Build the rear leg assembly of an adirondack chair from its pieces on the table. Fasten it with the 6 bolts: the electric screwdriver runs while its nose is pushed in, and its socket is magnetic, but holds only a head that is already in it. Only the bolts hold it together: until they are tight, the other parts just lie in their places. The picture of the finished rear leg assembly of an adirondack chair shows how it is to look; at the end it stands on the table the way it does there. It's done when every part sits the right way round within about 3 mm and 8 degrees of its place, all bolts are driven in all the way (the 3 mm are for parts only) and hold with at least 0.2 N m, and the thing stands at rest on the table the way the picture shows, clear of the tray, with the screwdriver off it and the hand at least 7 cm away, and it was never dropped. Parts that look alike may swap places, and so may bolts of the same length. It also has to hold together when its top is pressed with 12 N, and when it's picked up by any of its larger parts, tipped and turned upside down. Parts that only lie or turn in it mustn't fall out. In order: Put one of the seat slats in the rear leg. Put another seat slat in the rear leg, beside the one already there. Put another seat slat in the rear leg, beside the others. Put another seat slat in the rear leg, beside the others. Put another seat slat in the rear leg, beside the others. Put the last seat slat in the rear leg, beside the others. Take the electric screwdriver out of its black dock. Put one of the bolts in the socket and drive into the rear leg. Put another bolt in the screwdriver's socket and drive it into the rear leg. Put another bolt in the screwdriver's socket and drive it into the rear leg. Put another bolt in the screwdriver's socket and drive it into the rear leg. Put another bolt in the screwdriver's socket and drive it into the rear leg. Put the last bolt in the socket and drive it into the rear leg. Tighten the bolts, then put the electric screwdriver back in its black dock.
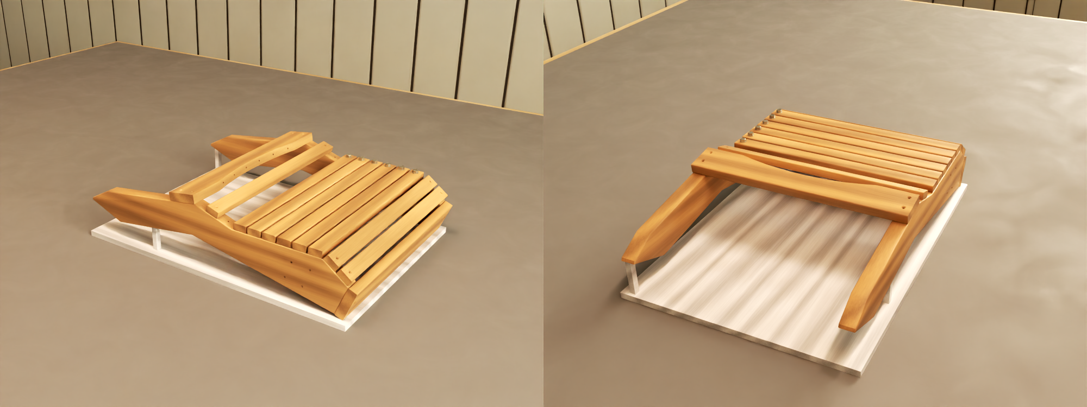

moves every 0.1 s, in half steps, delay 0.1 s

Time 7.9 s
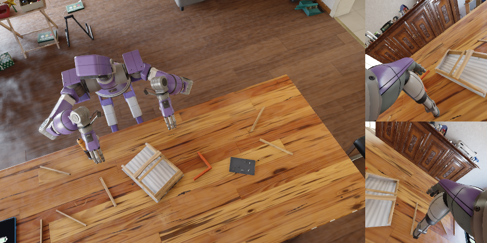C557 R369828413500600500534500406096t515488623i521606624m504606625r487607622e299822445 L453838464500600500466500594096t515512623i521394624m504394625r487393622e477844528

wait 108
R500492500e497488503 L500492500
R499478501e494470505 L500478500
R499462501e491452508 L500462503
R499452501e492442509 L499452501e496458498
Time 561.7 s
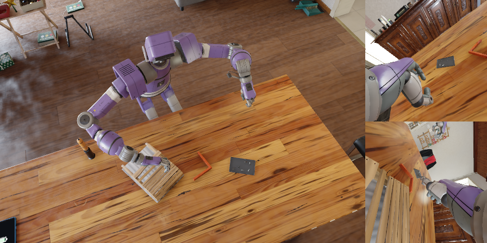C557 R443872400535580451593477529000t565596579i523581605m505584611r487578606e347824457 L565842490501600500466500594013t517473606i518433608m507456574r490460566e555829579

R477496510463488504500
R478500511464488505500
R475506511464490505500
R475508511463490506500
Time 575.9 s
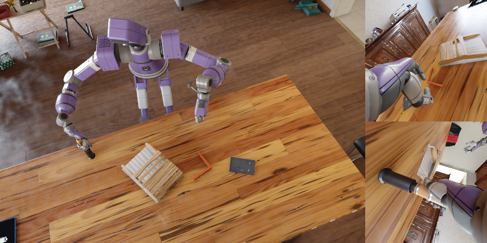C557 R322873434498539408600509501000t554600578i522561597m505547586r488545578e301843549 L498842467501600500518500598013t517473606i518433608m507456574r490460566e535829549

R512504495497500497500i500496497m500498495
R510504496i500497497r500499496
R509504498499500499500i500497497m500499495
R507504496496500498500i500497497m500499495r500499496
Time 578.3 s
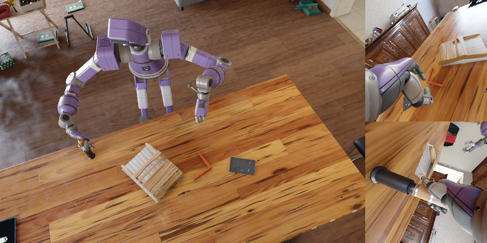C557 R325873433499536407600507502000t564596579i522548590m505537579r489538573e303846548 L498842466501600500518500598013t517473606i518433608m507456574r490460566e535829549

R500486503
R500480503i500498495m500500494e486480502
R499472501503500500500i500498495r500500495
R499460501
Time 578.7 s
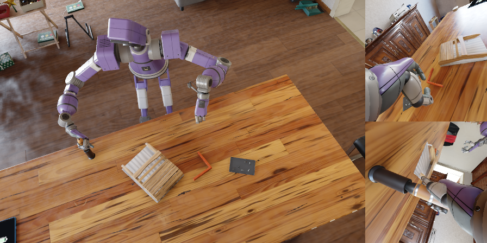C557 R325870433499536407600507502000t564597579i522547589m506536577r489537572e302844549 L498842467501600500518500598013t517473606i518433608m507456574r490460566e535829549

R500444500i500498495m499500494
R500434500i500498495r500501495
R500430500i500498495
R500430500i500498495m500500494r499501495e479452497
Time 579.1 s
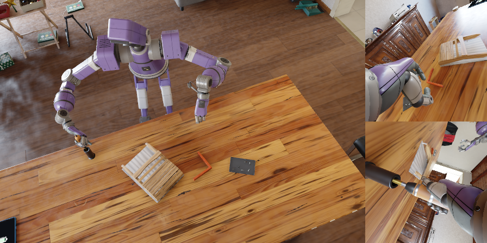C557 R325860433499536407600507501000t563597579i521546588m505535576r489535570e298838549 L498842467501600500518500598013t517473606i518433608m507456574r490460566e535829548

R500432500i500498495
R499436501
R499446501i500498495m500500494r500501495
R501464501
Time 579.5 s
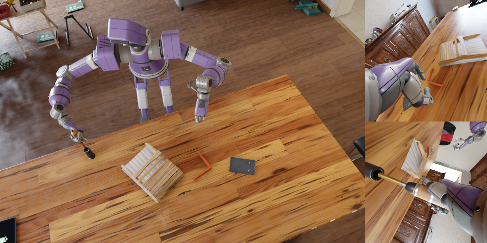C557 R325846433499537407600507502000t564597579i521544587m506534575r489535569e295829548 L498842467501600500518500598013t517473606i518433608m507456574r490460566e535829548

Ri500498495
Ri500498495m499501494r500501495
hold
Ri500498495m499501494
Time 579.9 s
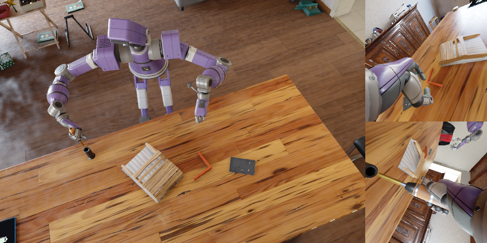C557 R325842433499537407600507502000t564597579i521543587m506533574r489534568e294827548 L498842467501600500518500598013t517473606i518433608m507456574r490460566e535829548

Rr499501495
Ri500498494m500501494
hold
Rm500501494r500501495
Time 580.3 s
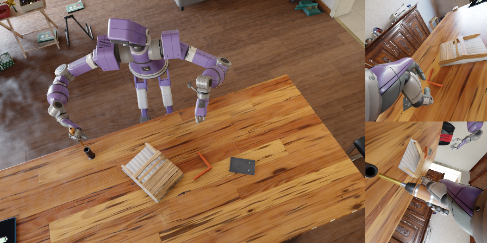C557 R325842433499537407600507502000t564597579i521542586m506532573r489533567e294827548 L498842467501600500518500598013t517473606i518433608m507456574r490460566e535829548

Ri500498494
Rm499501494r500502495
Rm499501494r499502495
Rm499501494r499502495
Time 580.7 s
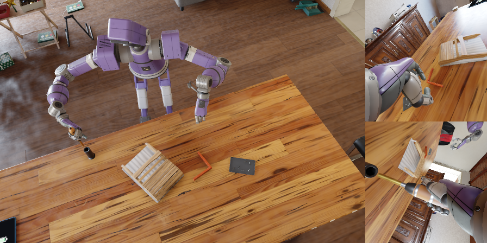C557 R325842433499537407600507502000t564597579i521541586m506532572r489532566e294827548 L498842467501600500518500598013t517473606i518433608m507456574r490460566e535829548

hold
Ri500499494m500501494r500502495
hold
Ri500499494m500501493r500502495
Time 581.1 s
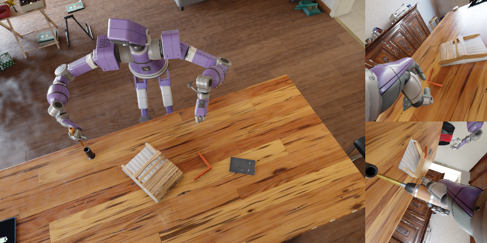C557 R325842433499537407600507502000t564597579i521540585m506531571r489531566e294827548 L498842467501600500518500598013t517473606i518433608m507456574r490460566e535829548

Rr499502495
Ri500499494
Rr499502495
Ri500499494m499502493
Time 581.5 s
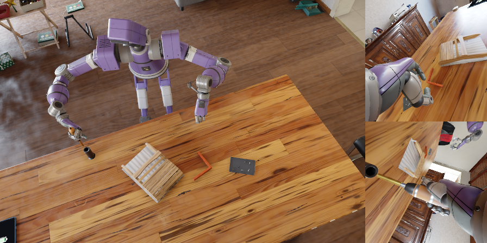C557 R325842433499537407600507502000t564597579i521540585m506530570r489531565e294827548 L498842467501600500518500598013t517473606i518433608m507456574r490460566e535829548

Rr499502495
hold
Ri500499493m499502494r500502495
Rr500502495
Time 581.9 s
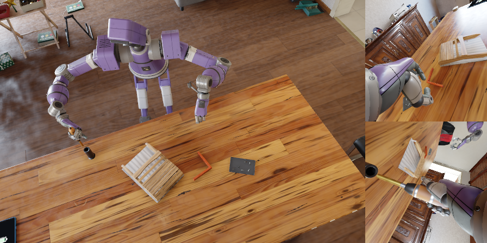C557 R325842433499537407600507502000t563597579i521539585m506530569r489530564e294827548 L498842467501600500518500598013t517473606i518433608m507456574r490460566e535829548

Rm500502494
Rm500502494r499502495
Rr499502495
Ri501499493m499502494
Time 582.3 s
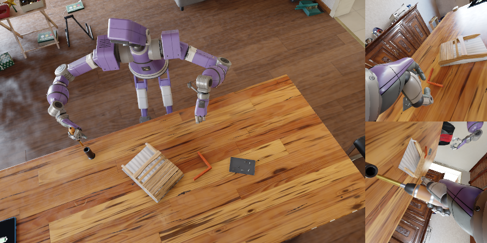C557 R325842433499537407600507502000t563597579i521538584m506529568r489530563e294827548 L498842467501600500518500598013t517473606i518433608m507456574r490460566e535829548

Rm499502494r499502495
hold
Ri500499493m499502494r499502495
Rr499503495
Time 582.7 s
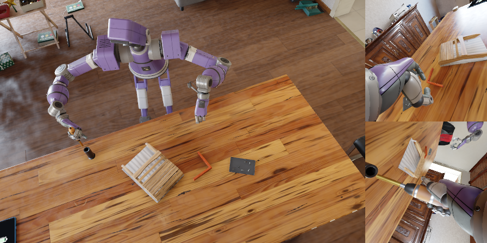C557 R325842433499537407600507502000t563597579i521537584m506529567r489529562e294827548 L498842467501600500518500598013t517473606i518433608m507456574r490460566e535829548

Rm499502493
Rr499503495
Ri500499493
hold
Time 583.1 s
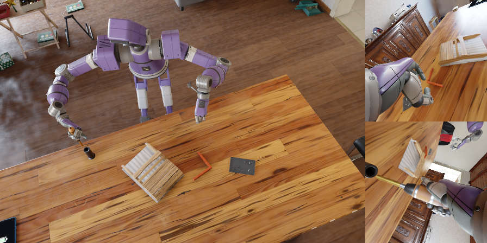C557 R325842433499537407600507502000t563597579i521537583m506528566r489529561e294827548 L498842467501600500518500598013t517473606i518433608m507456574r490460566e535829548

Rr499503495
Ri500500493
Rm500502493
Rr500503495
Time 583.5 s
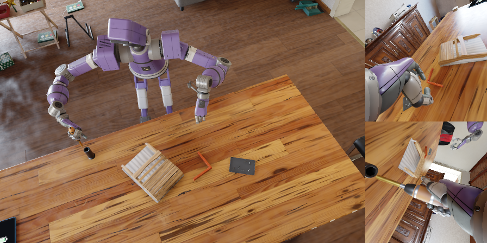C557 R325842433499537407600507502000t563597579i521536583m506528566r489529561e294827548 L498842467501600500518500598013t517473606i518433608m507456574r490460566e535829548

hold
hold
Ri501500493r499503495
hold
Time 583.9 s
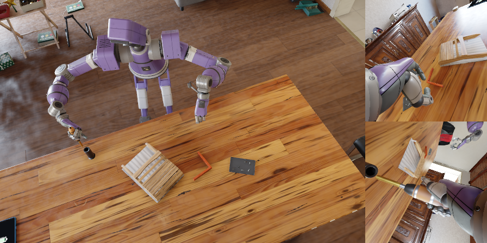C557 R325842433499537407600507502000t563597579i521536583m506528565r490529560e294827548 L498842467501600500518500598013t517473606i518433608m507456574r490460566e535829548

Lt500498500i500502500
Rr499503495 L506514489500498500500t500495500i500505500
L516530475500496500500
R500498500 L527550458500492500500i501505500
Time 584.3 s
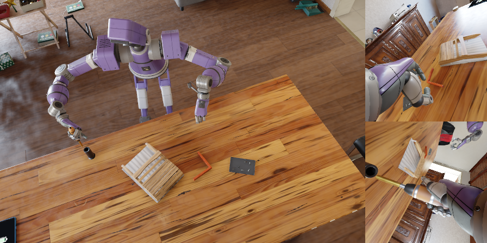C557 R325842433499536407600507502000t563597579i521536583m506528565r489528559e294827548 L499843466501600500517500598010t517471606i518435608m507456574r490460566e534829548

Ri500500492 L536564444500490500500i501504500
L539572439500488500500t500499500
L540574437499488499500t500498500
Rr500503495 L542574436499488499500t500499500
